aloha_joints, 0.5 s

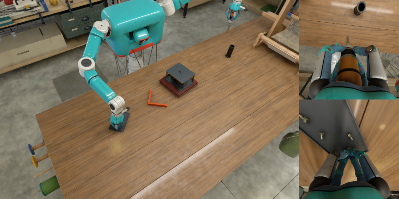R joints 68 56 -75 59 -98 75 -131, 578 -455 777, 4 -15 -99, 86 -49 11, 0, tips 0 -5 123, 4 0 123, 0 6 124, -5 0 124. L joints 105 110 -101 69 -75 97 -59, 324 707 1039, 0 0 -100, 79 -61 0, 28, tips 0 20 122, 22 0 122, 0 -21 122, -19 0 122. Torso joints 380. Base. Camera 1206 -613 1845, -52 33 -79, 53 85 0
[1.827, 1.928, -1.760, 1.213, -1.310, 1.697, -1.037, 0.22, 0.000, 0.020, 0.122, 0.022, 0.000, 0.122, 0.000, -0.021, 0.122, -0.019, 0.000, 0.122, 1.194, 0.982, -1.304, 1.030, -1.716, 1.308, -2.295, 0.00, 0.000, -0.005, 0.123, 0.004, 0.000, 0.123, 0.000, 0.006, 0.124, -0.005, 0.000, 0.124, 0.380, 0.000, 0.000, 0.000]

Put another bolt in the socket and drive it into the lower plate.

[1.832, 1.946, -1.743, 1.283, -1.306, 1.698, -1.033, 0.10, 0.002, -0.001, 0.109, -0.011, 0.000, 0.101, 0.009, 0.010, 0.101, -0.001, 0.001, 0.113, 1.210, 1.005, -1.300, 1.061, -1.710, 1.332, -2.285, 0.00, 0.000, 0.018, 0.105, -0.029, 0.000, 0.094, 0.000, -0.029, 0.092, 0.030, 0.000, 0.092, 0.380, 0.000, 0.000, 0.000]
